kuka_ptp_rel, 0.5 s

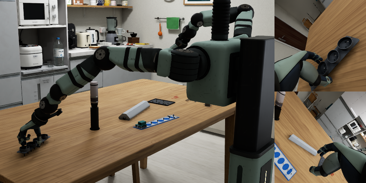R joints 161 54 32 123 54 0 -31, 473 -287 1050, 0 1 -100, 100 1 0, 43, tips 12 11 105, 20 67 105, 5 68 105, -8 34 55. L joints 97 14 -27 55 -15 -3 22, 636 455 789, 0 0 -100, -91 -42 0, 54, tips 12 -6 104, 20 -72 105, 5 -73 105, -9 -34 55. Torso joints 715. Base. Camera -567 1207 1326, 63 -74 -23, -76 -65 1

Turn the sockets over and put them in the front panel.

R: GRIP(43.8)
L: PTP_REL {A1 -0.03, A2 0.01, A3 0.00, A4 -0.05, A5 -0.01, A6 -0.03, A7 0.01}
L: GRIP(30.0)
L: SET_thumb({thumb_x 0.0, thumb_y -11.1, thumb_z 0.1})
L: SET_index({index_x 0.0, index_y 9.8, index_z 0.0})
L: SET_middle({middle_x 0.0, middle_y 9.7, middle_z 0.0})
